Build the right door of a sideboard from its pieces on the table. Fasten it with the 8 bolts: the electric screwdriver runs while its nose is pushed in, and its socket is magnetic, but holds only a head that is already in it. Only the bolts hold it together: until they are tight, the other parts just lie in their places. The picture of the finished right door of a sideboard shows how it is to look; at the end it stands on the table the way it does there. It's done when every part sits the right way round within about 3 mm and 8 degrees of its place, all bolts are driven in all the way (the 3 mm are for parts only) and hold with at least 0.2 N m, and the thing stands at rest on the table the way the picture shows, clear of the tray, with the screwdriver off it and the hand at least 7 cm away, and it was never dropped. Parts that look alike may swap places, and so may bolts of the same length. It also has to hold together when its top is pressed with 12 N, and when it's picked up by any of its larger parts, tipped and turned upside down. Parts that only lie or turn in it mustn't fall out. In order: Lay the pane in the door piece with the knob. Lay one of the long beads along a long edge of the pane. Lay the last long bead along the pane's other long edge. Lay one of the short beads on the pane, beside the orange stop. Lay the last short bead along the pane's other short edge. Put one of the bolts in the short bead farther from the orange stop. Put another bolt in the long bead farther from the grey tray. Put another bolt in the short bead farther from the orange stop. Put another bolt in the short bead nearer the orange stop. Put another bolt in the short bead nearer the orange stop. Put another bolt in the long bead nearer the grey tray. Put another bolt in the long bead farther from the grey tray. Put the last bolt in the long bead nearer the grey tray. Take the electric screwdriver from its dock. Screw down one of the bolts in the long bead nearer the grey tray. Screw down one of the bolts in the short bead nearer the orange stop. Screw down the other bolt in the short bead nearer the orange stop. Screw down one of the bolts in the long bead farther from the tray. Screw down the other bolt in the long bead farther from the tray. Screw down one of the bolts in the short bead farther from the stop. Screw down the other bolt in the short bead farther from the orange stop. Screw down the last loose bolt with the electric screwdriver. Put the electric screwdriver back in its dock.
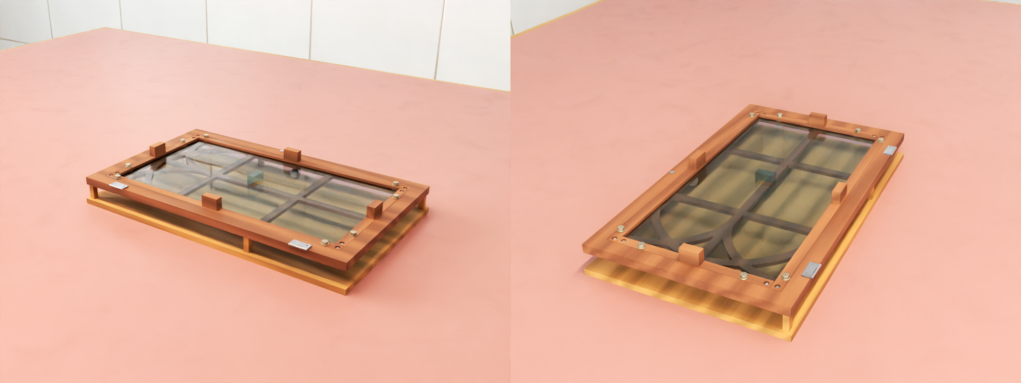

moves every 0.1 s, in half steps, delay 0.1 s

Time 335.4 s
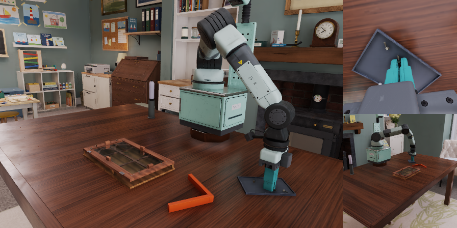C514 R578597412500600500432500426006e536479449

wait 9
R500496500
R500480500
R494458502502500502500
R484438505507498508500
R469434514511498513500
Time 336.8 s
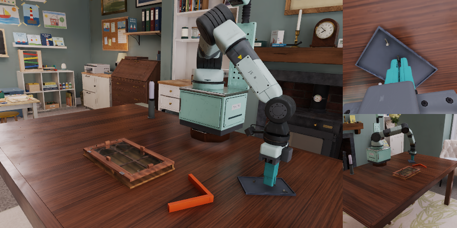C514 R577591413499600501432500426006e536476450

R446444524517498519500
R428458529524496524500e485482509
R418470530526496528500
R418482530524496530500
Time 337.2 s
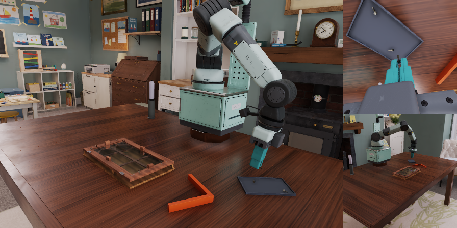C514 R566580418485598514434500424006e533469453

R414488532524496530500
R416492532524496530500
R418492532524496530500e500516494
R418492532524496530500
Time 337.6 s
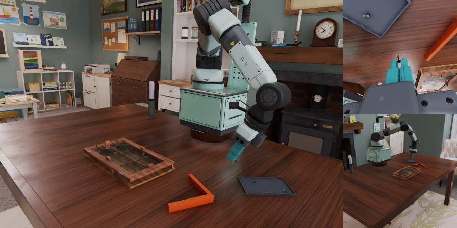C514 R548578424464588529437500423006e533469453

R418494532524496530500
R420494530524496530500
R418492530522496530500
R418492532522496530500
